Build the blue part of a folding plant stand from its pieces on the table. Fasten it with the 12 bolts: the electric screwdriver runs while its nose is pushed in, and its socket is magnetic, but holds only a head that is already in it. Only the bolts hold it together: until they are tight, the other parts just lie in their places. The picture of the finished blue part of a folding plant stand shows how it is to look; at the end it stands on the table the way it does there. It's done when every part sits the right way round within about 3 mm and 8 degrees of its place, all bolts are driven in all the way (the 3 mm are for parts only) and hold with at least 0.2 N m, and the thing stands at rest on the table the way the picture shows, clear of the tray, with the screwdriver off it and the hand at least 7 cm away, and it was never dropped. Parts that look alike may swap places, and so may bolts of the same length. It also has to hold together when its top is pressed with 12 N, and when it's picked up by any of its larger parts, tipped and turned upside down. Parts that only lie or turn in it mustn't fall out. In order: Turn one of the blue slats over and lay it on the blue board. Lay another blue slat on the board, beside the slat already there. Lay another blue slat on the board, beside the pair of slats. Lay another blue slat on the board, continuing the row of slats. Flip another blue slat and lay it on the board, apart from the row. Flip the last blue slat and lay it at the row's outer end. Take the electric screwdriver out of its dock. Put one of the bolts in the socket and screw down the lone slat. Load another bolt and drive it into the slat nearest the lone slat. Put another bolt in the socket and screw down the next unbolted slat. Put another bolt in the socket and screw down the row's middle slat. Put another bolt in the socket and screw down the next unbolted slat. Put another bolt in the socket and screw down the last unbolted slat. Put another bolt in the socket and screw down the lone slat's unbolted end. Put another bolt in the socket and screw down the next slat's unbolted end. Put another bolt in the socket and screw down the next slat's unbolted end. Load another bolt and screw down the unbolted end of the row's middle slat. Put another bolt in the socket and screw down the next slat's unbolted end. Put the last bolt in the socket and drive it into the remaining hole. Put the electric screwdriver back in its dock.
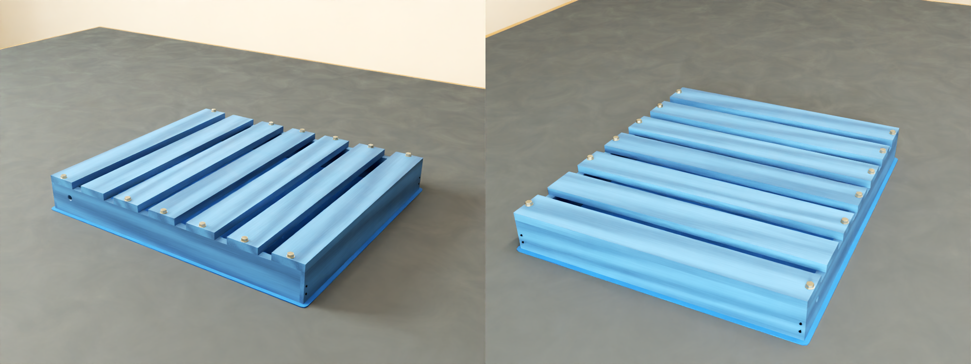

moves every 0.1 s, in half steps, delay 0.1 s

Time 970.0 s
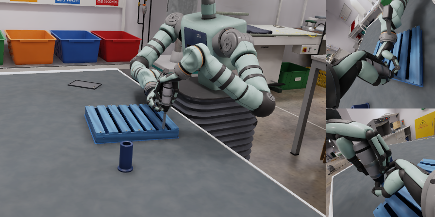C520 R515611555572539443438500422011t514523590i514555592m505538553e482600669 L513602557500600500592500461026t513482604i520445605m505443605e596595546

hold
R502500502 L500502502t501476493
hold
L502502502
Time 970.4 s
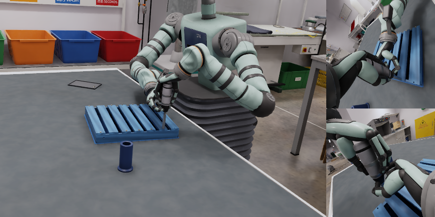C520 R515612555572539443438500422011t514523590i514555591m505538553e482600670 L513602557500600500592500461026t512482604i520445605m505443605e596595546

hold
hold
L500502502
R500500502
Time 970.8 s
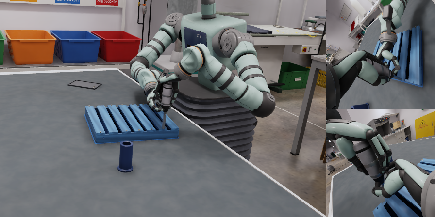C520 R515612555572540443438500422011t514523590i515555591m505538553e482600670 L513602557500600500592500461026t512482604i520445605m505443605e596595546

Rt501512495
L500504500
hold
R502498502
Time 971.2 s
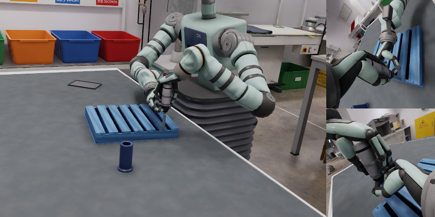C520 R515612555572539443438500422011t514523590i515555591m505538553e482600670 L513602557500600500592500461026t512482604i520445605m505443605e596595546

hold
R500498502
hold
hold
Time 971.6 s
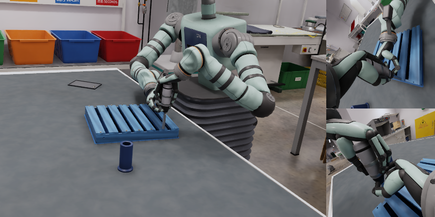C520 R515612555572539443438500421011t514523590i515555592m505538553e482600669 L513602557500600500592500461026t515482604i520444605m504443605e596595546

L502502502
Lt498477493
hold
hold
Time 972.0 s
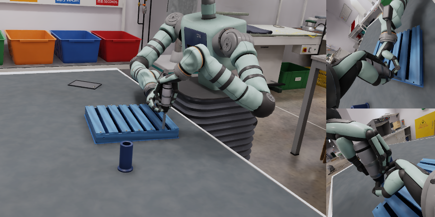C520 R515612555572540443438500422011t514523590i515555592m505538553e482600670 L513602557500600500592500461026t513482604i520445605m504442605e596595547

R502498502
hold
hold
hold
